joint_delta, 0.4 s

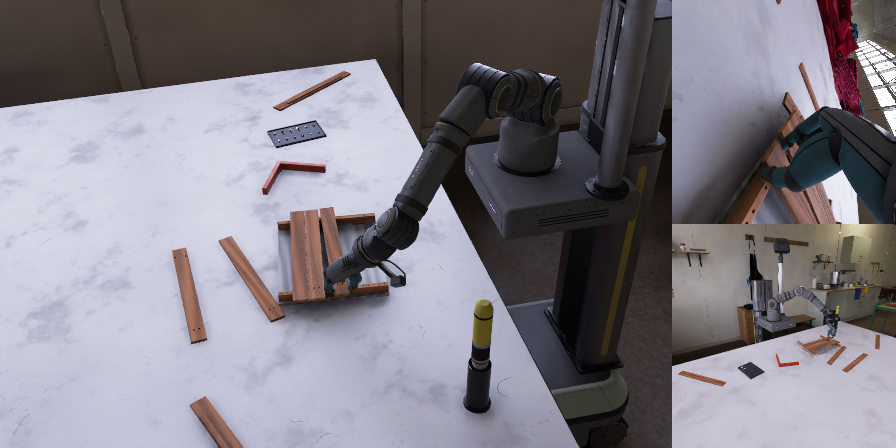R joints -44 56 -6 74 -51 45 70, 544 261 800, 0 -38 -93, 100 -1 0, 12, tips 13 22 104, 12 56 105, 6 38 52. Torso joints 512. Base. Camera 678 1388 1802, -9 -80 -59, -98 16 -6

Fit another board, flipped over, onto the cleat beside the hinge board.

R499504498501498496504488t501507498i501492498m500500501 B500500500
